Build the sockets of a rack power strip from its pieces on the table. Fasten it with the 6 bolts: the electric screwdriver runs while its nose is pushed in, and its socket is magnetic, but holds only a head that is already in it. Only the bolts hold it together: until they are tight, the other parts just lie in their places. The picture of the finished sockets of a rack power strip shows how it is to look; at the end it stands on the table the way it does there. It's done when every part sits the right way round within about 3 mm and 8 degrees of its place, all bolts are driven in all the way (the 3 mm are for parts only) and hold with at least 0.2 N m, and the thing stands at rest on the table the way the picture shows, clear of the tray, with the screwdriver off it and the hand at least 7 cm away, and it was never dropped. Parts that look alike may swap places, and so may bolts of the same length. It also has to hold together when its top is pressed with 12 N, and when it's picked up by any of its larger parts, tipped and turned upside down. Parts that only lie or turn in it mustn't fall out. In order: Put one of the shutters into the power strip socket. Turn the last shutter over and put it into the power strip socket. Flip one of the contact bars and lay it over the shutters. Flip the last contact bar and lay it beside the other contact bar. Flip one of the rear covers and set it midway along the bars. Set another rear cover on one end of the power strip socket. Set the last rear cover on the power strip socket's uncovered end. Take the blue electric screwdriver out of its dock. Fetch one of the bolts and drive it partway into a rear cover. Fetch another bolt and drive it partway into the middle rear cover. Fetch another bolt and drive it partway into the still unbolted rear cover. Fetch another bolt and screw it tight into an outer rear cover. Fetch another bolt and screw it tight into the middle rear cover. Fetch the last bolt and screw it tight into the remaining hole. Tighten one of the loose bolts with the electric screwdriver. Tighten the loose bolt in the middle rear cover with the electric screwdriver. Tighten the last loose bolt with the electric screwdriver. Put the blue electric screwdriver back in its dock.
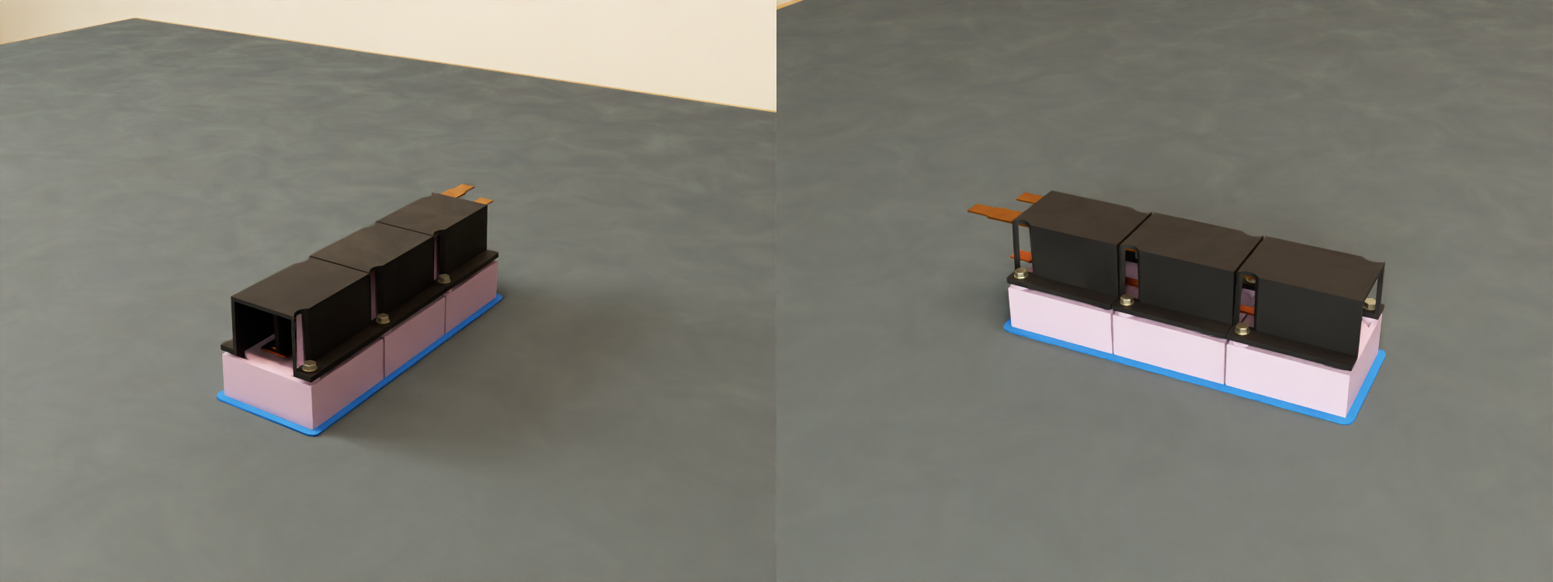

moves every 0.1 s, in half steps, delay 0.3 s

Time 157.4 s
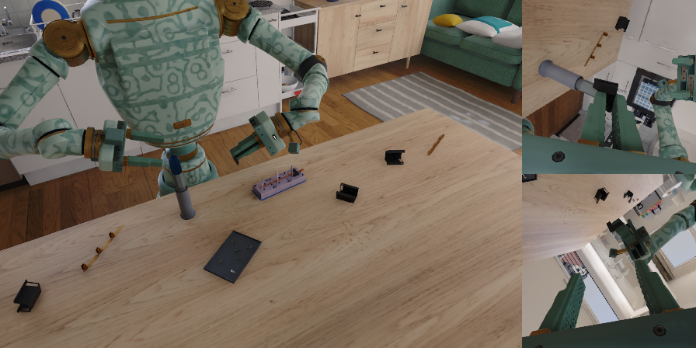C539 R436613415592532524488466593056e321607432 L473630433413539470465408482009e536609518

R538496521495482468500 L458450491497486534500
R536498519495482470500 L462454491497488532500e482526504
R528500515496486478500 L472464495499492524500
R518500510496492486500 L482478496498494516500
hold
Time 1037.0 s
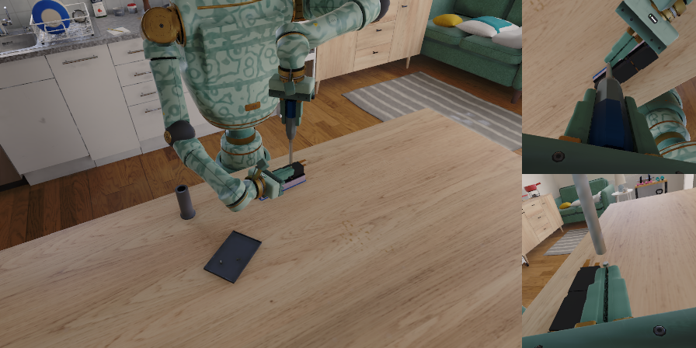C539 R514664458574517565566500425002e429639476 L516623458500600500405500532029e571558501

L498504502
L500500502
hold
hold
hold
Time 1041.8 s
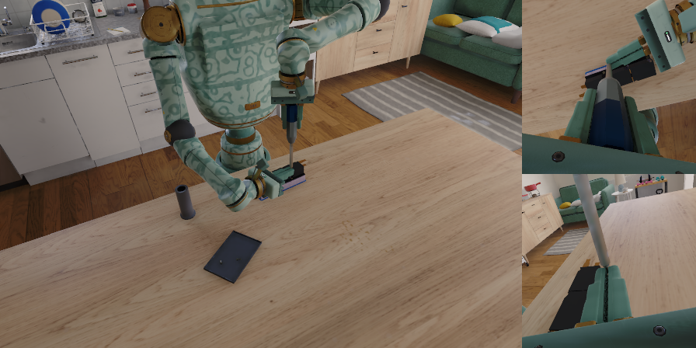C539 R514664458574517565566499425002e429638476 L516626459500600500400500500029e571558501

L500498504502520500500
L500498502502528500500
L500498502502532500500
L500496502502532500500
L500496502502528500500
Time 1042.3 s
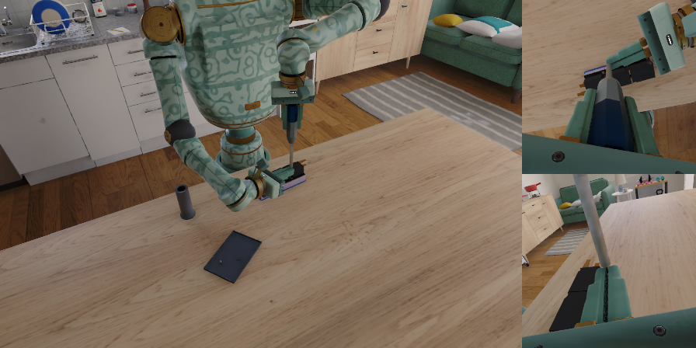C539 R514664458574517565566499425002e429638476 L516626459500600500400500500029e571557501

L498498502502512500500
L498498502500496500500
hold
hold
L500498502502498500500
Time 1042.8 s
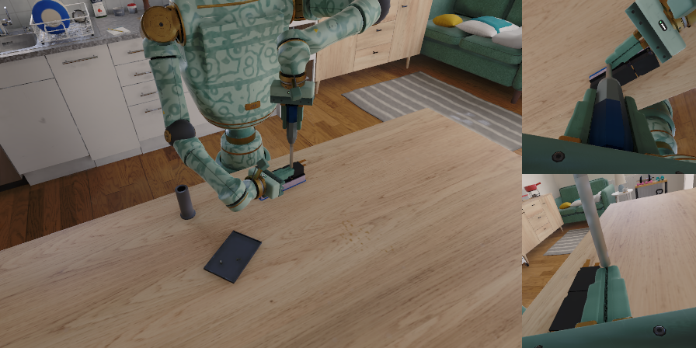C539 R514664458574517565566500425001e429638476 L516626458500600500402500520029e571559501

hold
hold
hold
hold
hold
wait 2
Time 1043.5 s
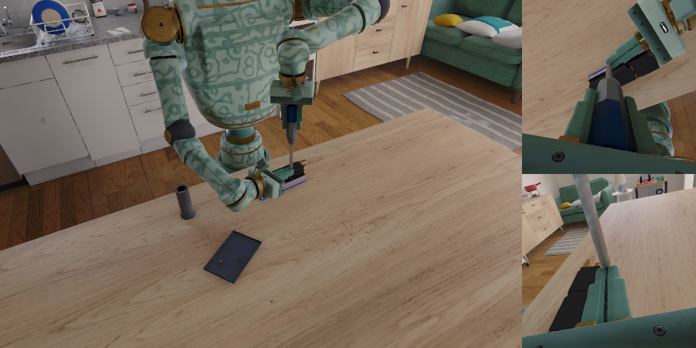C539 R514664458574517565566499425001e429638476 L516626458500600500402500518029e571559501

hold
hold
hold
hold
hold
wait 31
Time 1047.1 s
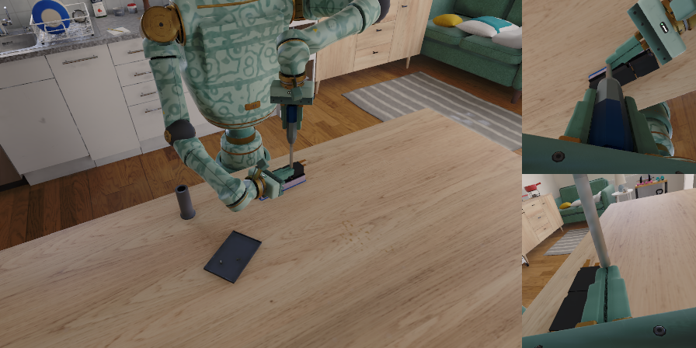C539 R514664458574517565566499425001e429638476 L516626458500600500402500518029e571559501

hold
hold
hold
hold
hold
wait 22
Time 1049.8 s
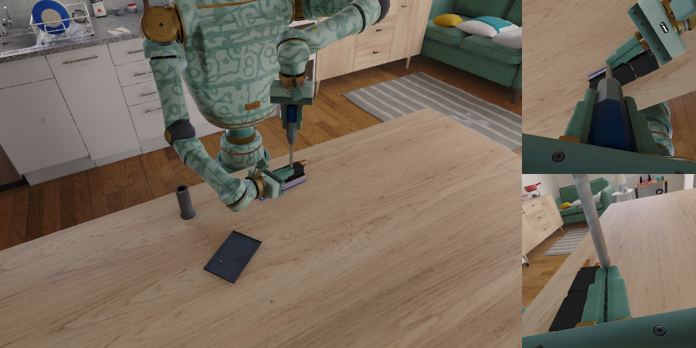C539 R514664458574517565566499425001e429638476 L516626458500600500402500518029e571559501

hold
hold
hold
hold
hold
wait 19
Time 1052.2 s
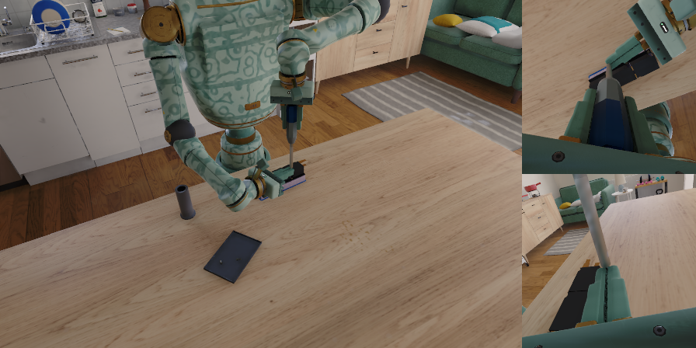C539 R514664458574517565566499425001e429638476 L516626458500600500402500518029e571559501

hold
hold
R500500500500500498514
R500500500500500498509
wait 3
R490498494e496506500 L500492502
R480496484 L500484502
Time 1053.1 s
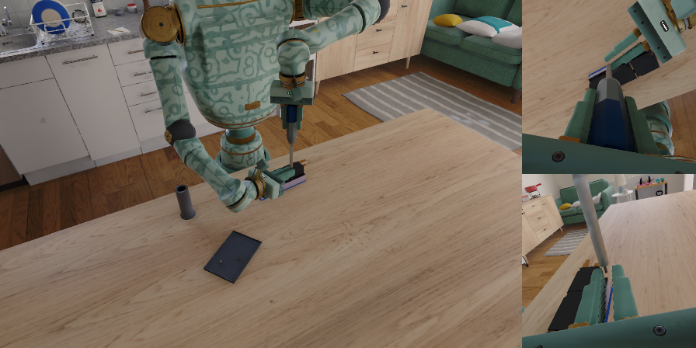C539 R514664458574516565566499425009e429638476 L516626459500600500402500518029e571559501

R470496483496494504500 L502486512500494500500
R464492485490486508500 L505494526500486500500
R472498499484480510500 L507504540500482500500
R486502514482476510500 L509510546500480500500
R493506524482474512500 L509512546500478500500
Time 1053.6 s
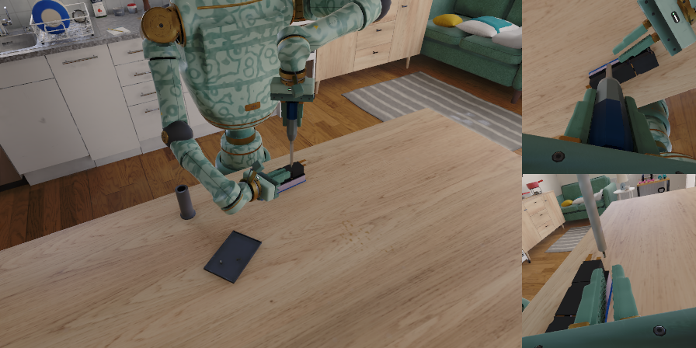C539 R509663455572519567568499427009e427638474 L517624460500600500401500514029e572558502

R493504524480472514500 L507512544500478500500
R491506524478472514500 L505512544500478500500
R491506522480474512500 L505514544500478500500
R493506522480474512500 L505514546502478500500
R493506524480472514500 L507512546502478500500
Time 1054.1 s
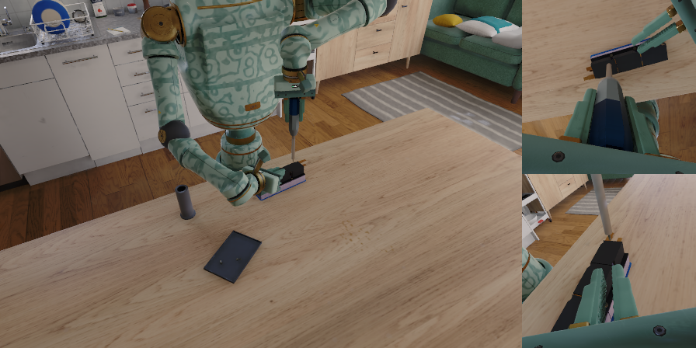C539 R505664458552539576583496445009e427634468 L518628472500600500400500495029e577556506

R499512530484478510500e518496500 L509516542500480500500
R505520536490486506500 L509524534500484500500
R507522534494492504500 L506524522502490500500
R505516524 L502518508
R504508514 L500510500
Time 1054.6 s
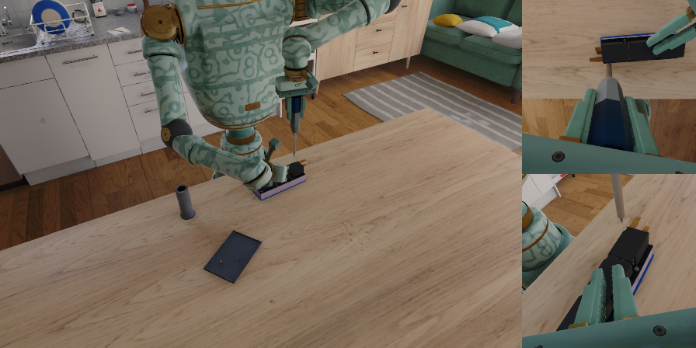C539 R504667465530556577594498465009e430632465 L520633484500600500403500475029e582555510

L500502498
R500500502
hold
hold
hold
hold
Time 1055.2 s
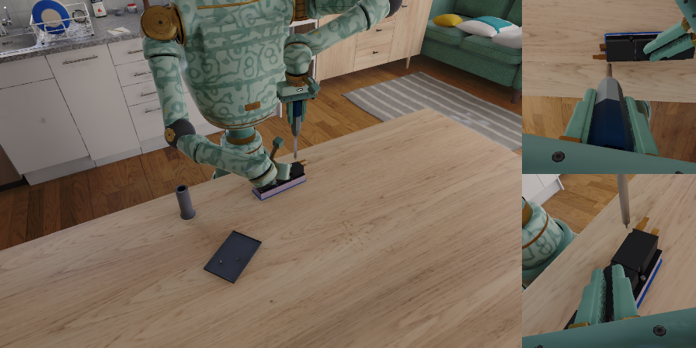C539 R505671470527558577595499467009e432633468 L521637485500600501404500472029e582557511

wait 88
L500500500
L500502500
L498506500
L498508500e500514498
L498508500
L498508500498500500500
L500508500
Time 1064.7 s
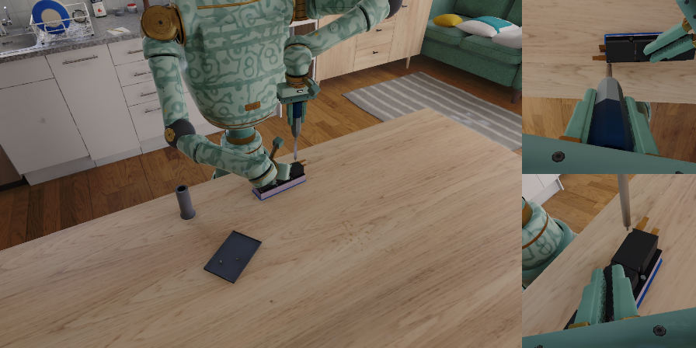C539 R505671470527558577595499467009e432633468 L521638485500600501404501472029e582558510

L500508502
L502508500
L502508500
L500508500
L500506500
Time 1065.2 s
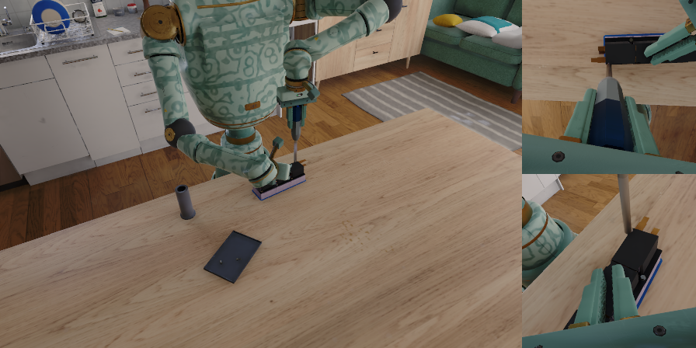C539 R505671470527558577595499467009e432633468 L521641485500600500404500472029e583561510

L500504500
L500504502
hold
L498500502
L498500502
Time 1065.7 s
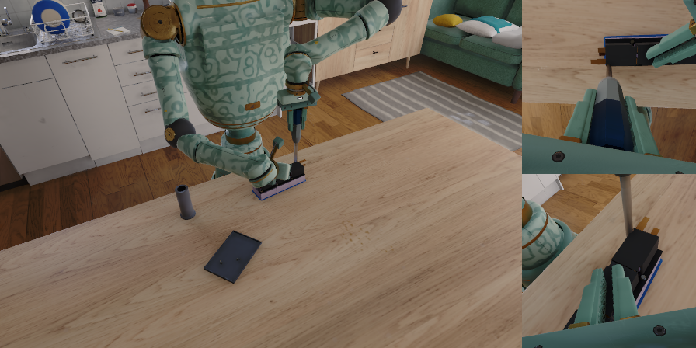C539 R505671470527558577595499467009e432633468 L521643484500600500404500472029e583563510

hold
L500500500
L500500502
L500500502
L500500502
